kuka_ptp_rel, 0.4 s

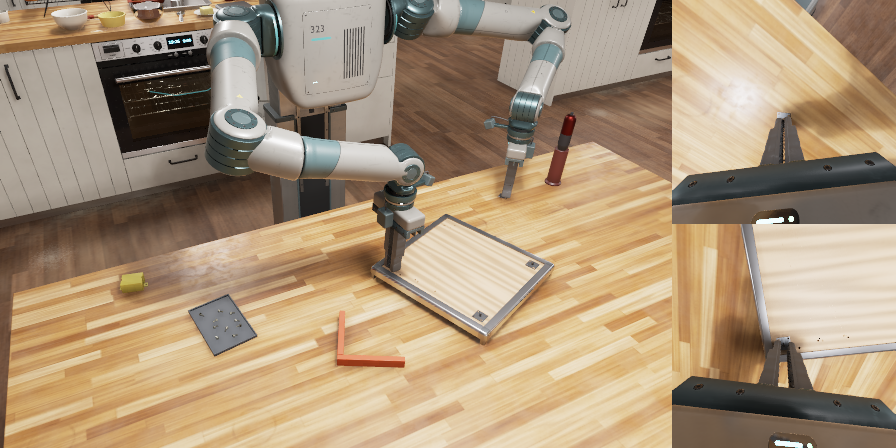R joints 81 21 -104 104 -102 76 -11, 539 -52 45, 0 -2 -100, 100 10 0, 13. L joints 54 79 -85 129 -115 71 -81, 379 420 22, 0 -1 -100, -71 70 -1, 4. Torso joints 712. Camera 1320 -555 820, -74 34 -58, 42 91 0

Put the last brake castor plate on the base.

R: PTP_REL {A1 1.21, A2 0.20, A3 0.67, A4 0.89, A5 1.25, A6 0.90, A7 0.24}
L: PTP_REL {A1 3.03, A2 -1.33, A3 3.82, A4 3.34, A5 4.26, A6 6.68, A7 15.80}
L: GRIP(0.0)
